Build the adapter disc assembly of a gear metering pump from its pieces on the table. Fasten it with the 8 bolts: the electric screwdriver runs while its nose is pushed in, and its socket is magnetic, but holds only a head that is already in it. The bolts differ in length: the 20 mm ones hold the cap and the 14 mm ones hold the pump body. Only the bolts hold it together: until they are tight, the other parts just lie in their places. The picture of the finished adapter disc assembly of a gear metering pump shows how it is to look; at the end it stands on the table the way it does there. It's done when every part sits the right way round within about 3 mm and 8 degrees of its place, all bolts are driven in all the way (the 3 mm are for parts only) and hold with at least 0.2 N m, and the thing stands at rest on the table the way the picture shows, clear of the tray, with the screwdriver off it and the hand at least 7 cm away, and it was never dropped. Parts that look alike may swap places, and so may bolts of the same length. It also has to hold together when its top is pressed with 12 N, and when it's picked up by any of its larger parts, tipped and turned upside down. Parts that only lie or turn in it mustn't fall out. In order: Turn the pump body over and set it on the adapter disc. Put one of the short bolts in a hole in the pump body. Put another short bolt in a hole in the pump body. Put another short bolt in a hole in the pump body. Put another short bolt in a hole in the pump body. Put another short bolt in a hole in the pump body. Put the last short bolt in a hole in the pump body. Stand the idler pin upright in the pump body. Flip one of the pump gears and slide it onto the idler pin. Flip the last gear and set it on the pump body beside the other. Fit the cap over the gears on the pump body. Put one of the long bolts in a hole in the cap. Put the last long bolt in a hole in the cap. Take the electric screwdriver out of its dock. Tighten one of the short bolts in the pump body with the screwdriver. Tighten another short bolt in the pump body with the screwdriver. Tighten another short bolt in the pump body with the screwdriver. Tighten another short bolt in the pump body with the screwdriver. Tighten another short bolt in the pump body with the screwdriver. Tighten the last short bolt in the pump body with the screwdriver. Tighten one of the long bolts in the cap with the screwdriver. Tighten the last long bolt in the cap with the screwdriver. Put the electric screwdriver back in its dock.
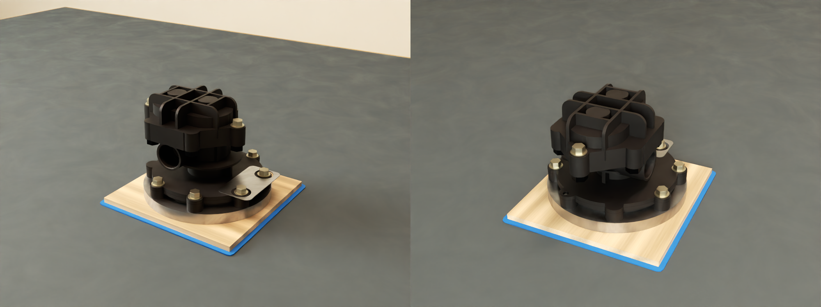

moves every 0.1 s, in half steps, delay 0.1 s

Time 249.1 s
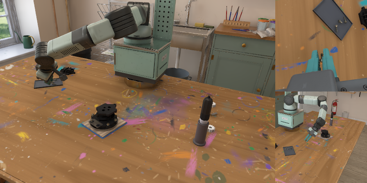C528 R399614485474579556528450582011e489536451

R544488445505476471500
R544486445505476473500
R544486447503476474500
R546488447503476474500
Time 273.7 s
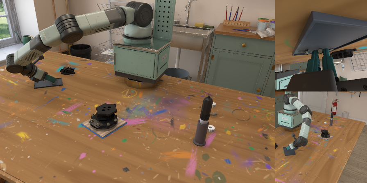C528 R388632527549563560422500563011e429552490

R513482493494498501500
R529476485488496501500
R544472475482494502500
R561476467476492503500
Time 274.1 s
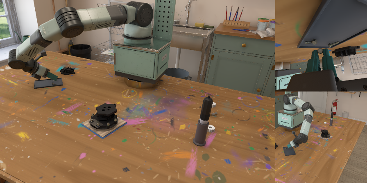C528 R393627525547567557420504560011e431544486

R574482464470490503500e551404454
R578484461468488505500
R580484461466486506500
R580484463466486506500
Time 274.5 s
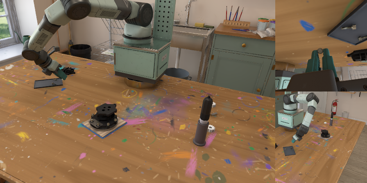C528 R409623517540581544415513551011e442523476

R584484463466486506500
R580488459468484505500e539416510
R574492456470482503500
R565496451470480503500
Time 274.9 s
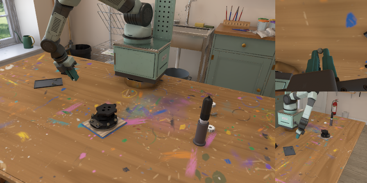C528 R427621508531591527409521536011e451502477

R558500445470478503500
R556500444472476503500
R554500444474474503500
R552502442472474503500e501470526
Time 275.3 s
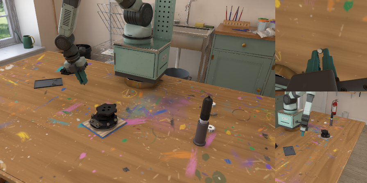C528 R440621497526596512404524515011e455490483

R550504440472476503500
R543504435472478503500
R538502427472478503500
R534496422470478505500
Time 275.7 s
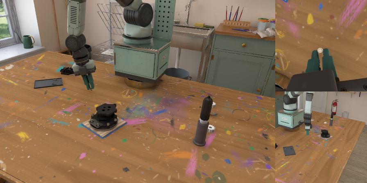C528 R450621483522597496403522492011e454485489

R531492420470478505500
R531492414468478505500
R531494414468478505500
R529496418473482507500
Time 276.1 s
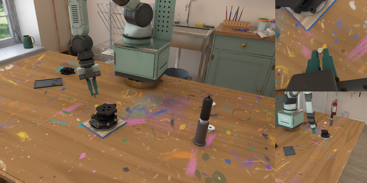C528 R458620465520595478405513471011e446485498

R528500423475484507500
R523508435478488504500
R516514448484492504500
R512520464490496503500
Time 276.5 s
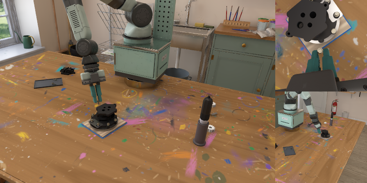C528 R463621449519592465409503459011e433495506

R508522483496498500500e478542502
R503516494
R500510498
R500506500
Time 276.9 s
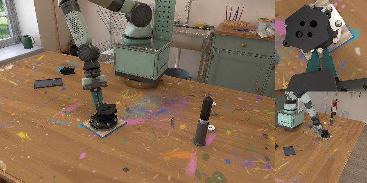C528 R465625446519591462410501457011e428504506

hold
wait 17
R500502500
R500506500
R500508500
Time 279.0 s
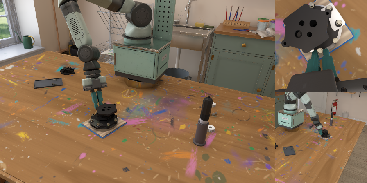C528 R465625446519591462410502457011e428505506

R500508500
R500506500
R500506500
hold
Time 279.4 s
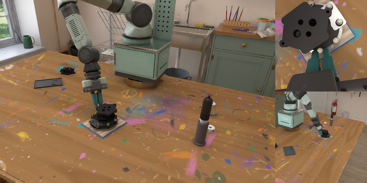C528 R465627446519591462410502457011e427507506

R500502498
hold
R502500498
R502502500
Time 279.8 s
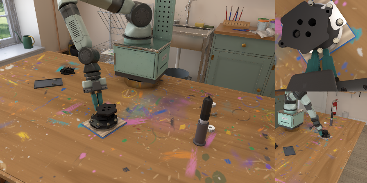C528 R465628446519591463410502457011e427508506

hold
R502502502
R500502502
R498500502
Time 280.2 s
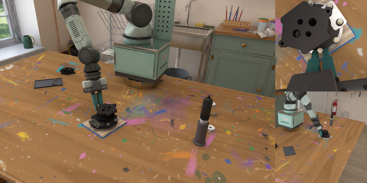C528 R465628446519591462410501457011e426508506

R496500500
R498500498
hold
R500500498
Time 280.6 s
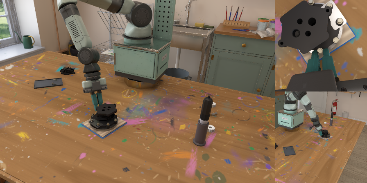C528 R465628446519591462410502457011e426508506

hold
R500502500
hold
R500506500
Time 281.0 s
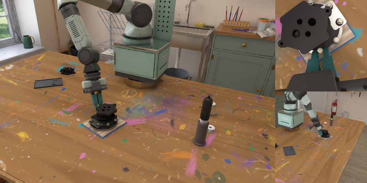C528 R465628446519591463410502457011e427508506

R500508500
R502506500
hold
hold
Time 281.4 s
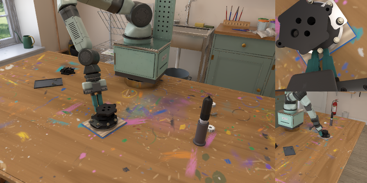C528 R465629446519591462410502457011e426510506

hold
hold
R500500500500498500515
R500500500500498500505
hold
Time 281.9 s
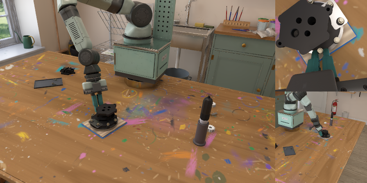C528 R465629446519591463410501457011e426509506

hold
hold
hold
hold
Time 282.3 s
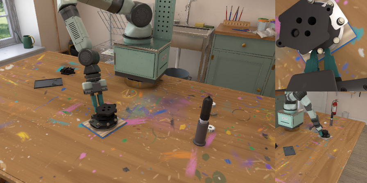C528 R465629446519591463410501457016e426509506

hold
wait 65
R500496500
R498490502
R497478506
